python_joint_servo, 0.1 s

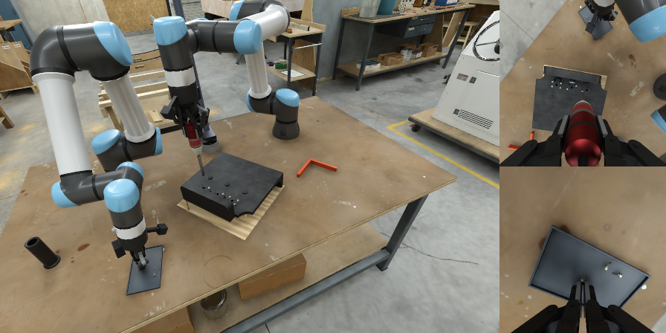R joints -8 17 125 146 98 66, 550 -389 30, 4 -15 -99, 96 27 0, 2. L joints 46 18 70 89 90 0, 394 -124 344, 0 0 -100, -72 -69 0, 37. Camera 1076 -218 724, -72 29 -63, 41 91 -5
right.servo_j([-0.141, 0.295, 2.183, 2.544, 1.714, 1.153])
right.gripper.move(0.002)
left.servo_j([0.810, 0.310, 1.223, 1.546, 1.573, 0.002])
left.gripper.move(0.037)

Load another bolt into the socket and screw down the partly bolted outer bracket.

right.servo_j([-0.139, 0.280, 2.177, 2.522, 1.715, 1.155])
left.servo_j([0.810, 0.310, 1.220, 1.544, 1.573, 0.002])
left.gripper.move(0.027)
